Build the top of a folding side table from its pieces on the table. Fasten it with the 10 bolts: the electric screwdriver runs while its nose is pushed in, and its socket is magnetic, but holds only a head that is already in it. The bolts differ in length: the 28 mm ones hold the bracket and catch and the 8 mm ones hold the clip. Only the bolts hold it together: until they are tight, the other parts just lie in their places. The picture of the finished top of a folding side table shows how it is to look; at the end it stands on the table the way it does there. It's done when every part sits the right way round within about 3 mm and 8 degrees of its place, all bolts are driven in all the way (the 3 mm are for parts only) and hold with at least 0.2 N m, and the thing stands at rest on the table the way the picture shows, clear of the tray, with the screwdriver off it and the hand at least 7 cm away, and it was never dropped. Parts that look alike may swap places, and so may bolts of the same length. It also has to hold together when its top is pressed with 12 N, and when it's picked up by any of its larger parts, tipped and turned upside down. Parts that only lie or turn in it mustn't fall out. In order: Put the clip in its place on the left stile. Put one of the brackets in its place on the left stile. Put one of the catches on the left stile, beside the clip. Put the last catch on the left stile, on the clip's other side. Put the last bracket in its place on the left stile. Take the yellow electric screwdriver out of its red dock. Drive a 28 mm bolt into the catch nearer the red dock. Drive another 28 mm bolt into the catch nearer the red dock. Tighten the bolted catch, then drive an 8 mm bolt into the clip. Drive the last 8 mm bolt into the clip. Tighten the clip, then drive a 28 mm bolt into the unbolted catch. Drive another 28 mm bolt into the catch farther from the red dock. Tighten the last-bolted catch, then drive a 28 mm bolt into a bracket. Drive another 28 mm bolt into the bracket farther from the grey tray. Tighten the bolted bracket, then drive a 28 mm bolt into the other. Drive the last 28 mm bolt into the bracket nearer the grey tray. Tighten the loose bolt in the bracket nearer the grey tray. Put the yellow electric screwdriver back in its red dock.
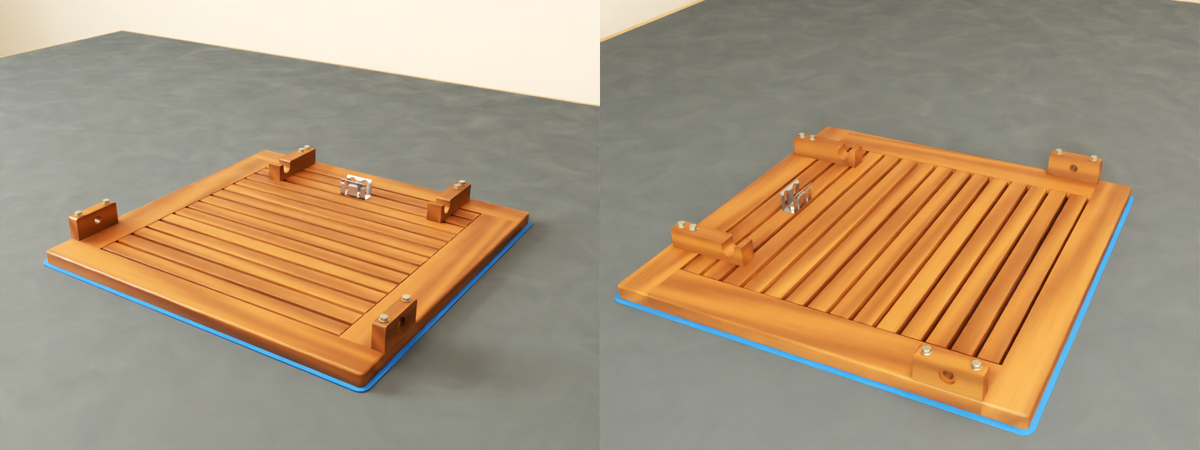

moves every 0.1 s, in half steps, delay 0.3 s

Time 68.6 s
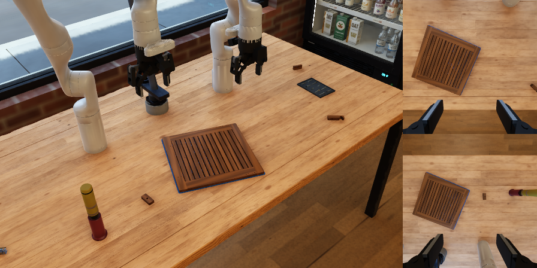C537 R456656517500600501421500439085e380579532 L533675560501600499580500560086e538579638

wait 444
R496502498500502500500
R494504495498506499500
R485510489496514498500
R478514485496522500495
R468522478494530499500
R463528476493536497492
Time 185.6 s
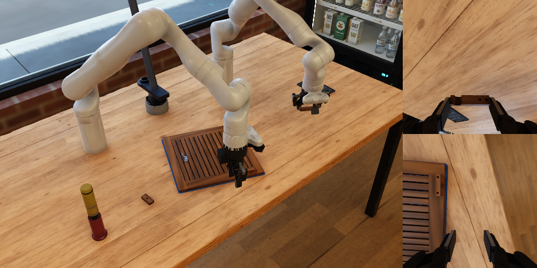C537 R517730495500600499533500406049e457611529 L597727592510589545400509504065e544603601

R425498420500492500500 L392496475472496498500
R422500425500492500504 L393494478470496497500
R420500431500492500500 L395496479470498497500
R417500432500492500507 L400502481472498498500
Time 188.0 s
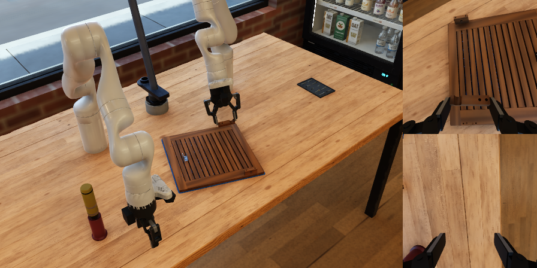C537 R452730440499600500554500416080e419607498 L514728574516595472402512483065e488583633

hold
Le481506502
hold
Le479506503
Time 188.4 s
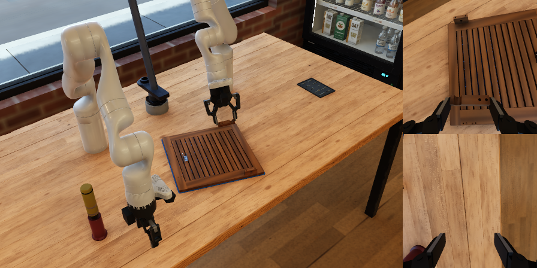C537 R451730440499600500554500416080e419607498 L514728574516595472402512484065e485583633

hold
Le479506501
hold
Le477508502
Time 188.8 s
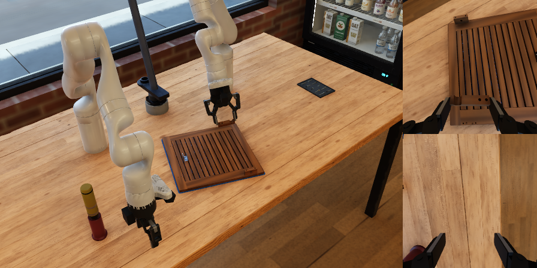C537 R451730440499600500554500416080e419607498 L514728574516595472402512483065e482584633

R497500496 L496500500498500499500
R467498482500496500500 L460500492489498499500e468506520
R429498464500494500500 L420498482479496499500
R401498453500492500500 L393496478472496498500
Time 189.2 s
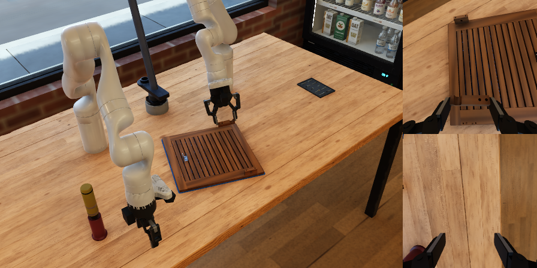C537 R451730440499600500554500416080e419607498 L514728574516595472402512483065e478586634

R401498457501492498500 L390494481470496499500
R399500461500492500500 L389494478470498499500
R396498464500492500500e432502481 L392502475471498500500
R398498467500492500500 L397516473473498501500
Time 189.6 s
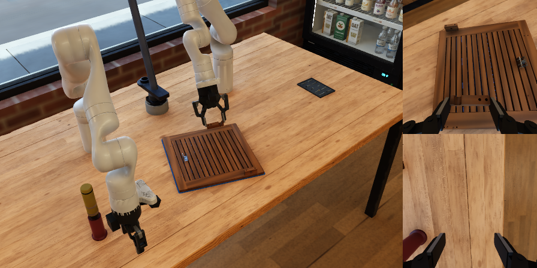C537 R442730435499600500557500418080e413607495 L503727572517591463402510481065e469588640

R397500469500492500500 L405528477473498501500
R401504471500492500500 L419536484475498501500e445550476
R398506472500492500500 L435542487479500501500
R400512472498492499500 L460542490486500502500e461548466
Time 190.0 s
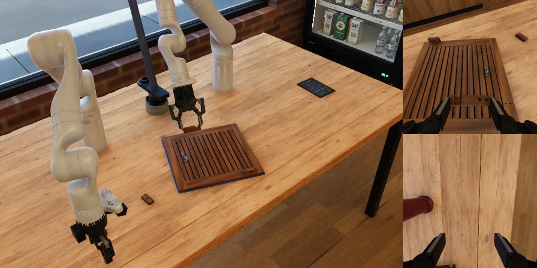C537 R418729426499600500562500422080e399607491 L479728566519581444403506476065e455594647

R403524476500492500500 L476538495e479536461
R414536481500492500500 L492526498497500501500
R425540486500494500500 L497516501
R445536494499496502500 L500508500
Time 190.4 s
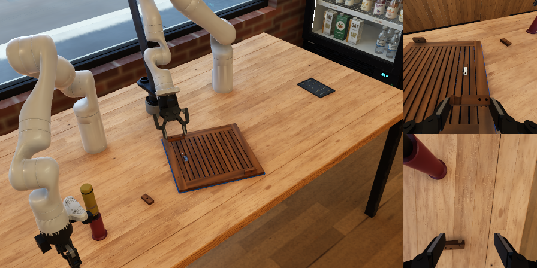C537 R400730421500600500566500425080e387610487 L466736563519572433403502474065e444605643

R464522496497496501500
R483510499
hold
hold
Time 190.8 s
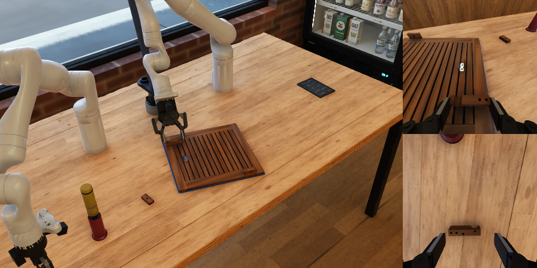C537 R381738417500600500570500429080e378615483 L464741563519571432403501474065e442609639

hold
hold
hold
hold
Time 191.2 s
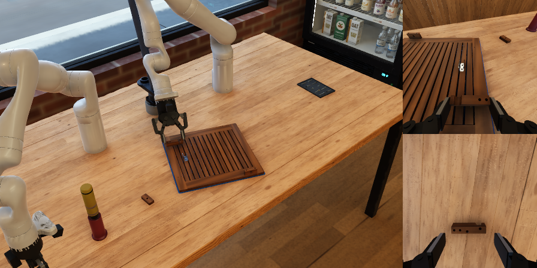C537 R379740417500600499571500430080e376616483 L464741563519571432403501474065e442609638

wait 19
L499502502e503498493
R502506501 L498504504
R503512504 L498506504e504502486
R502522505502500501500 L500510504
R500524504 L503510504
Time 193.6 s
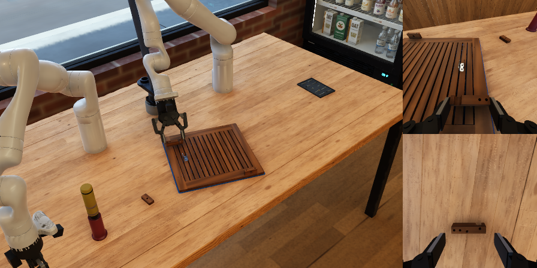C537 R379740417500600499571500430080e377615483 L464741563519571432403501474065e442608638

R501526503 L504510502
R501522503 L501508503
R500516504
R499508502
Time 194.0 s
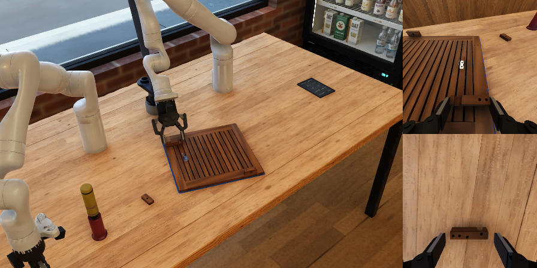C537 R380743418499600500571500430080e377617482 L464742564519571432403501474065e442609636

R499504502
hold
R502500501500500500460
R500500500500500500460
